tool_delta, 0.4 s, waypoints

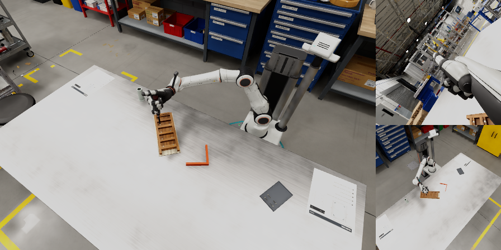R -161 817 758, 15 -7 -99, -99 -7 -14, 0, tips 91 136 113, 31 53 86, 7 51 77, -17 52 68, -39 55 87. Base. Camera 1847, 0 78 63, 100 0 0

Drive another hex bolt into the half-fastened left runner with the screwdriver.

R493501500500499500500t500500500i500503497m500503501r500501499l499502499 B500500500
